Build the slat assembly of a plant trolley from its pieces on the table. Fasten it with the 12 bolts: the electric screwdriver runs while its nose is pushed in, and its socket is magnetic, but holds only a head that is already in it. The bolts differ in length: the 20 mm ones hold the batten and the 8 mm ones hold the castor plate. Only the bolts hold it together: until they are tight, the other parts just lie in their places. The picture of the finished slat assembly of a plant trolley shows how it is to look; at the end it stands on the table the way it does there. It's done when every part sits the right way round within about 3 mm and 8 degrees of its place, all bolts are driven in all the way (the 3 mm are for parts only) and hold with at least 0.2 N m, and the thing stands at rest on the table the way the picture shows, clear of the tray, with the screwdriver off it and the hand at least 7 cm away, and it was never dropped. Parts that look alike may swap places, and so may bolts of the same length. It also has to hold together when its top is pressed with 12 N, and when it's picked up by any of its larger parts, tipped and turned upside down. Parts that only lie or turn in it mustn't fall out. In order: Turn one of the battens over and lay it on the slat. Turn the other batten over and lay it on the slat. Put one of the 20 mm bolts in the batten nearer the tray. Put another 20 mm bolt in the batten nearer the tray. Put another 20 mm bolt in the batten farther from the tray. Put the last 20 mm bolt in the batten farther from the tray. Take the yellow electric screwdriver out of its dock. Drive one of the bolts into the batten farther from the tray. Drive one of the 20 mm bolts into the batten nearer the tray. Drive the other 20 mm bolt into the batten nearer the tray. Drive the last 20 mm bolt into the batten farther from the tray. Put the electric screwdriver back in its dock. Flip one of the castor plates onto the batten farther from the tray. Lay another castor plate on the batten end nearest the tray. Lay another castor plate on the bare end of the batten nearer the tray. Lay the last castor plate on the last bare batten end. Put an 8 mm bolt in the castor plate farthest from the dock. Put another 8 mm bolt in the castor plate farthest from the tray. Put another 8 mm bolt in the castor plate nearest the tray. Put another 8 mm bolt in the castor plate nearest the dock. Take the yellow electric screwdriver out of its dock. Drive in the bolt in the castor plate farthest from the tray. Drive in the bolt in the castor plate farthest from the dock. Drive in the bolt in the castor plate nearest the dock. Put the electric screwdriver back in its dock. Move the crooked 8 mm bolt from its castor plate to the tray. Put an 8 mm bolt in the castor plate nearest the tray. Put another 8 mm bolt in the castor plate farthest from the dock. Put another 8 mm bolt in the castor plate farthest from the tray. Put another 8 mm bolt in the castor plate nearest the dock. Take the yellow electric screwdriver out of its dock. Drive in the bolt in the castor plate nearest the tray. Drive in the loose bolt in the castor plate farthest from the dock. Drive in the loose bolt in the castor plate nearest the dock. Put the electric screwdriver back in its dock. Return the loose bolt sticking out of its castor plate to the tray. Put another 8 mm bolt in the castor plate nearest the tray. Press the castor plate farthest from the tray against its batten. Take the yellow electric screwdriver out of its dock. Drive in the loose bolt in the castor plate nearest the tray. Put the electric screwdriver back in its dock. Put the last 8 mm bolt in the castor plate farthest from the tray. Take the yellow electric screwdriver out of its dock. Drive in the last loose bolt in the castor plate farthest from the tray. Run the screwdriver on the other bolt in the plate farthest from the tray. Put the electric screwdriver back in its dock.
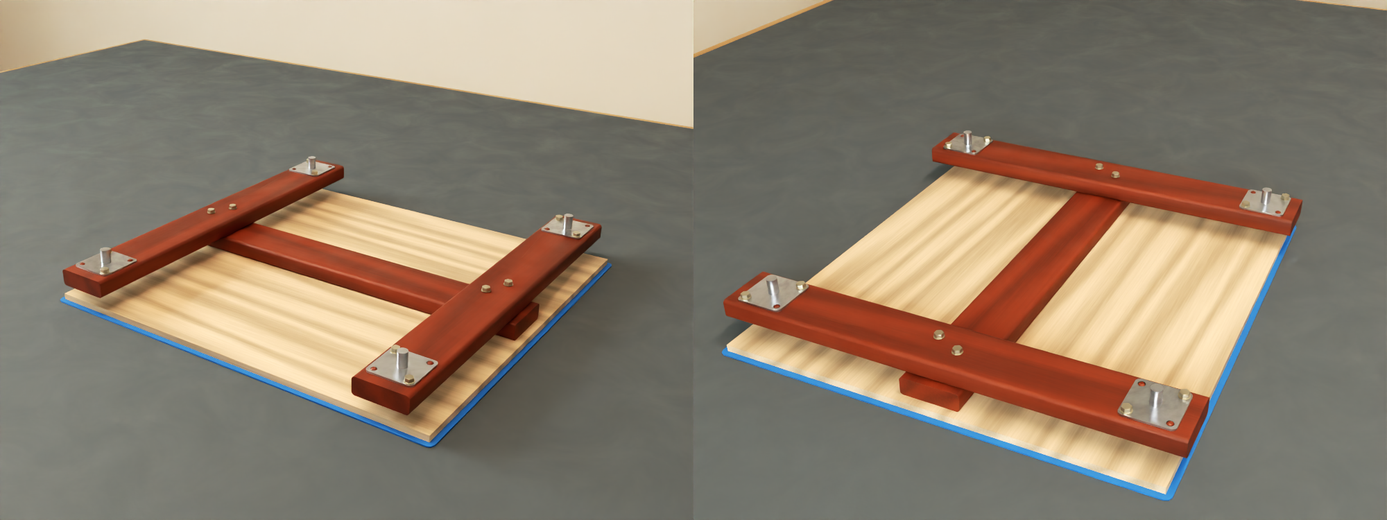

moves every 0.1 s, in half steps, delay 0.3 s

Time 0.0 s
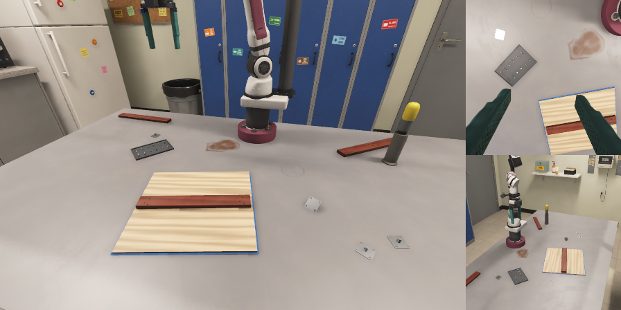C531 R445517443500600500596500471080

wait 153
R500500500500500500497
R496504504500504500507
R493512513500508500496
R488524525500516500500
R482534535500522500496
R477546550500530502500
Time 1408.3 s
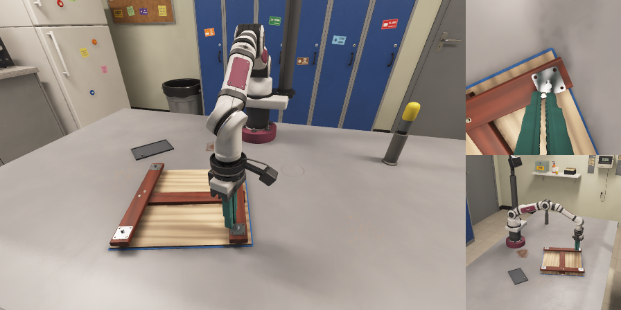C531 R497600337500600501451501413005

R502500498500470500500
R502500498500456500500
R502500496500448500500
R502500496500448500500
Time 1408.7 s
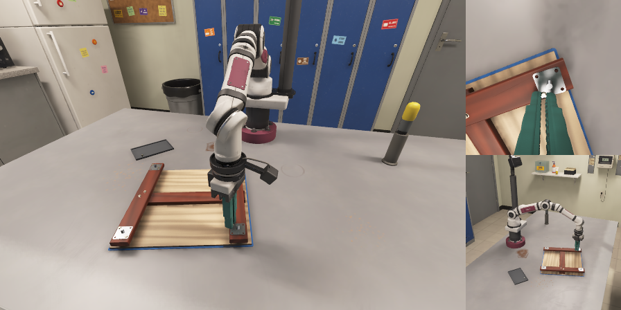C531 R497600337499600501462501407005

R502500498498456500500
R500500498498470500500
R500500498500482498500
hold
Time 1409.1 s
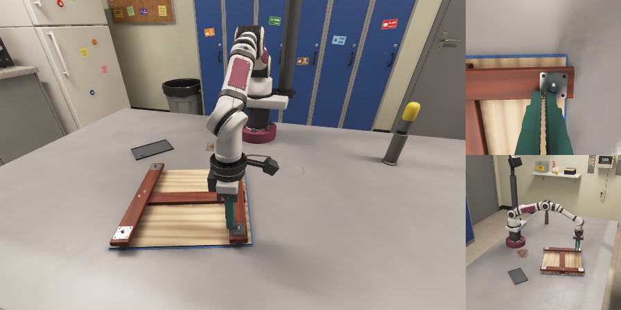C531 R497600336499600501494501400005

hold
R500500498500500500500
hold
hold
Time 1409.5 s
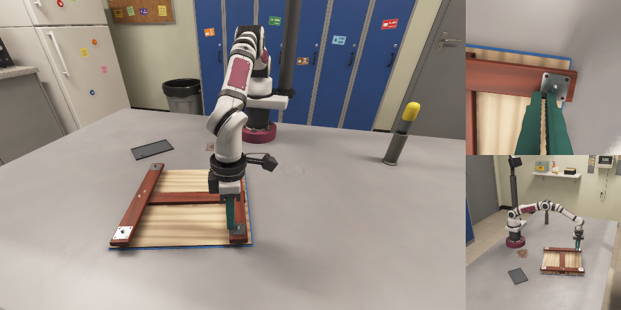C531 R497600336499600500505501400005

hold
hold
hold
hold
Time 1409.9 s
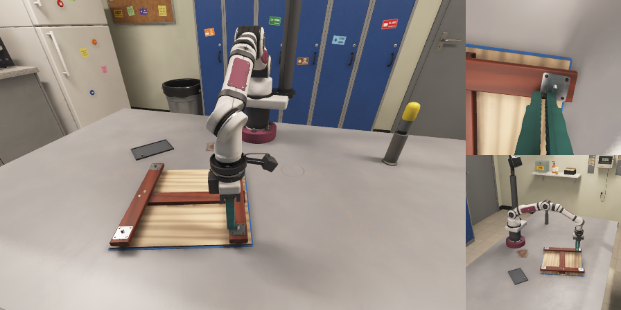C531 R497600336499600501505501400005

hold
hold
hold
hold
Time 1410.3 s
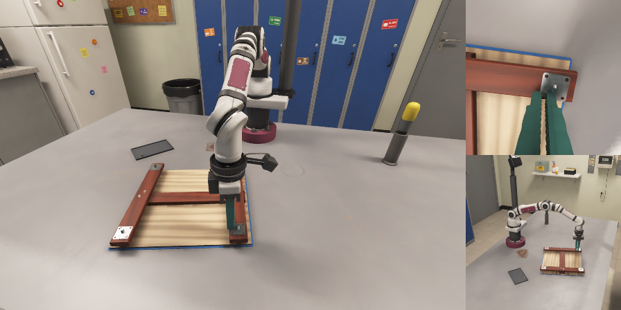C531 R497600336499600501505501400005

hold
hold
hold
hold
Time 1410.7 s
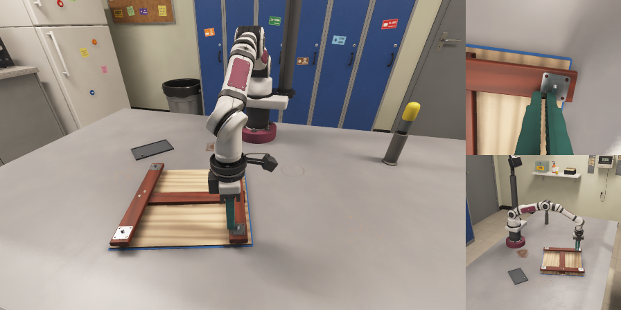C531 R497600336499600501505501400005

hold
hold
hold
hold
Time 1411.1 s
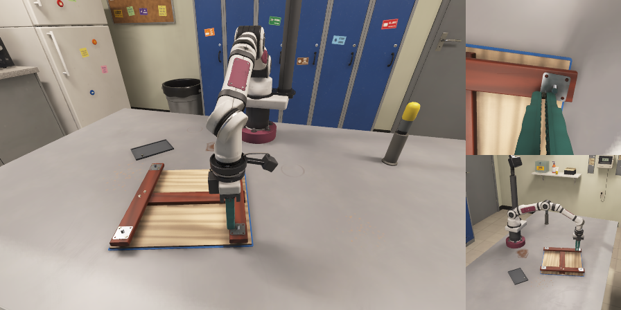C531 R497600336499600501505501400005

hold
hold
hold
hold
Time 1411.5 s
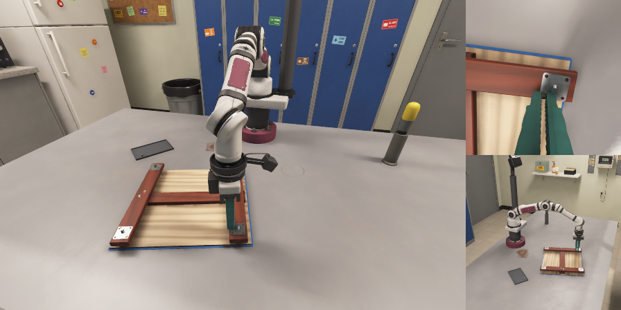C531 R497600336499600501505501400005

hold
hold
hold
hold
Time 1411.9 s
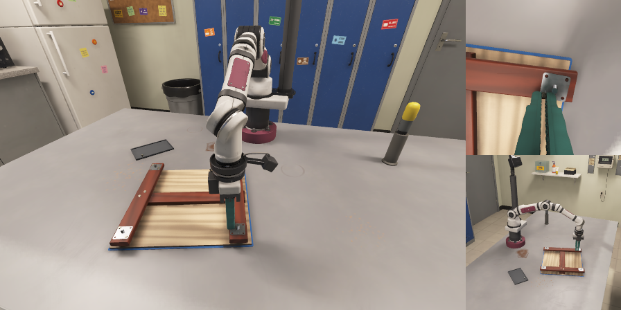C531 R497600336499600501505501400005

hold
hold
hold
hold
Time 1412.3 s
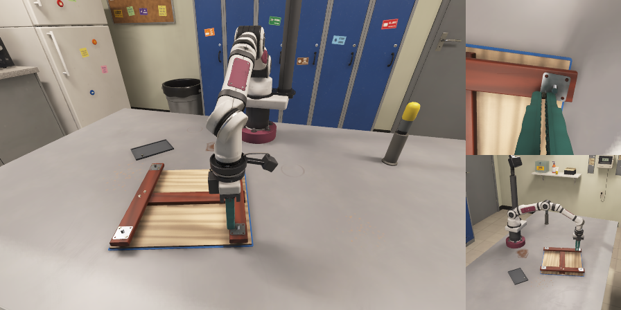C531 R497600336499600501505501400005

hold
hold
hold
hold
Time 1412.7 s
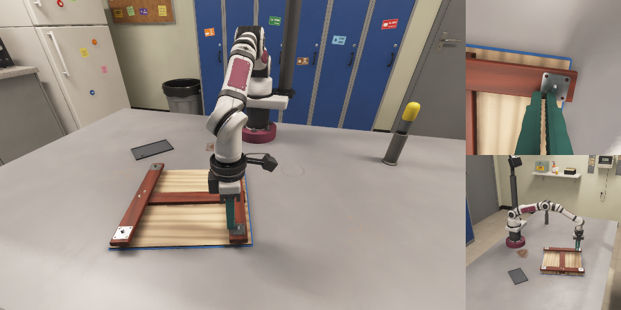C531 R497600336499600501505501400005

hold
hold
hold
hold
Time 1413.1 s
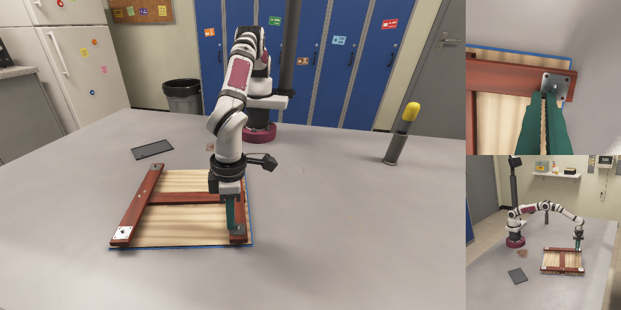C531 R497600336499600501505501400005

hold
hold
hold
hold
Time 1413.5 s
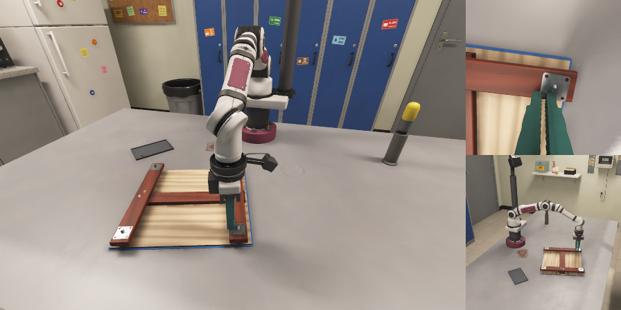C531 R497600336499600501505501400005

hold
hold
hold
R500500498498500500514
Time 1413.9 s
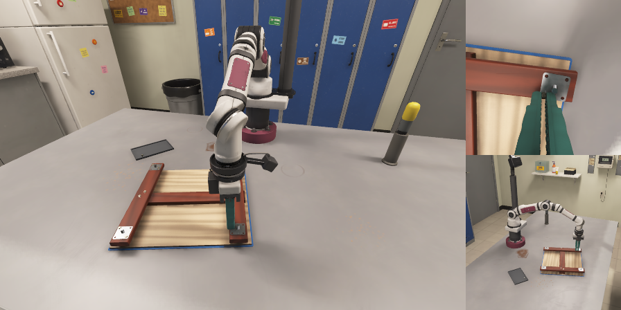C531 R497600336499600501505501400005

R500500498498500500506
hold
R500500500500500500500
R500500500
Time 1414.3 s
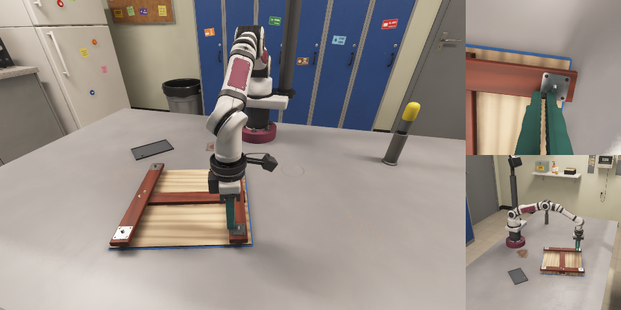C531 R497600336499600500505500400006

hold
R498496500
R498492500
R498486500
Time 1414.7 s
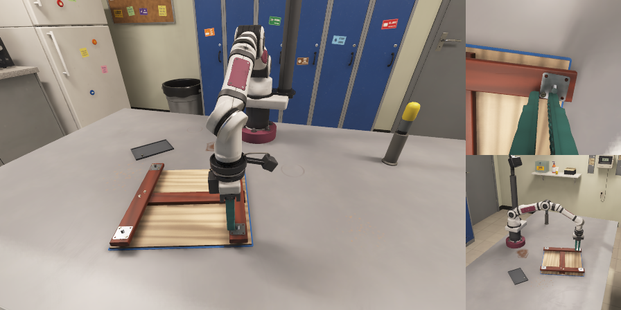C531 R497599336499600500505500400011

R500484500
R500484500
R500486500
R500490500
